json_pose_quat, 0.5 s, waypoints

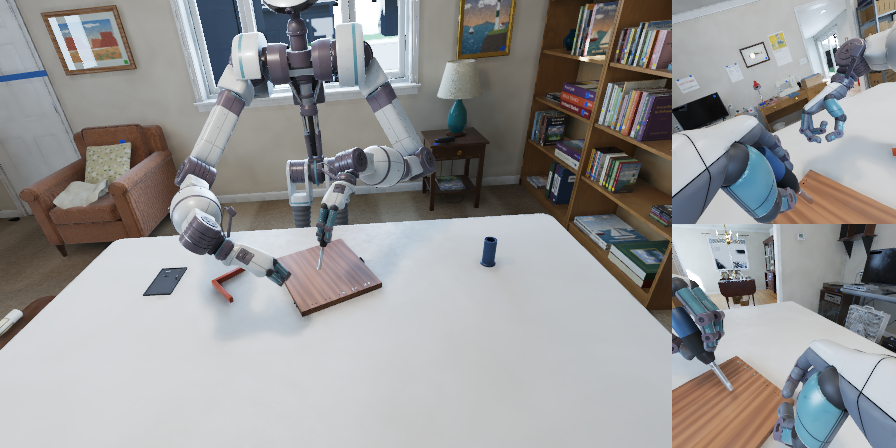R 695 -50 119, -42 33 -84, 61 79 0, 0, tips 24 43 134, 27 73 136, 8 54 93. L 578 83 180, 27 -26 -93, -95 8 -30, 21, tips 22 -36 153, 34 -79 154, 9 -76 154. Base. Camera 1546 199 760, -87 -7 -49, -4 100 -9
{"right": {"position": [0.695, -0.050, 0.119], "rotation": [0.264, -0.310, -0.909, -0.089], "gripper": 0.000, "thumb": [0.024, 0.043, 0.134], "index": [0.027, 0.073, 0.136], "middle": [0.008, 0.054, 0.093]}, "left": {"position": [0.578, 0.083, 0.180], "rotation": [0.016, -0.651, 0.735, -0.192], "gripper": 0.021, "thumb": [0.022, -0.036, 0.153], "index": [0.034, -0.079, 0.154], "middle": [0.009, -0.076, 0.154]}, "base": [0.000, 0.000, 0.000]}

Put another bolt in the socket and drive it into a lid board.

{"right": {"position": [0.720, -0.165, 0.147], "rotation": [0.209, -0.366, -0.903, -0.085]}, "left": {"position": [0.544, 0.061, 0.180], "rotation": [0.021, -0.649, 0.717, -0.253], "gripper": 0.006, "thumb": [0.026, -0.068, 0.142], "index": [0.030, -0.057, 0.146], "middle": [0.009, -0.067, 0.150]}}
